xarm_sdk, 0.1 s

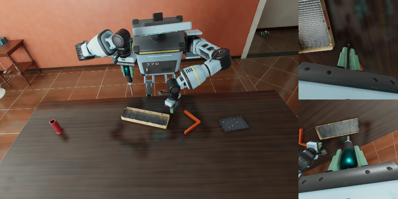R 458 -182 336, 1 0 -100, -27 -96 0, 34. L 477 67 37, 0 0 -100, -79 61 0, 8. Base. Camera 1240 -22 887, -72 -5 -69, 0 100 -8
right.set_servo_cartesian([457.6, -181.6, 335.6, -180.0, -0.4, -15.5])
right.set_gripper_position(263)
left.set_servo_cartesian([476.9, 67.0, 36.9, 179.9, 0.0, -127.8])
left.set_gripper_position(64)
base.move(0.0, 0.0, 0.0)

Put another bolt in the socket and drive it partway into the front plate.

right.set_servo_cartesian([457.5, -181.5, 336.5, -180.0, -0.5, -15.5])
right.set_gripper_position(152)
left.set_servo_cartesian([477.7, 67.6, 31.9, 179.8, 0.0, -128.3])
left.set_gripper_position(71)
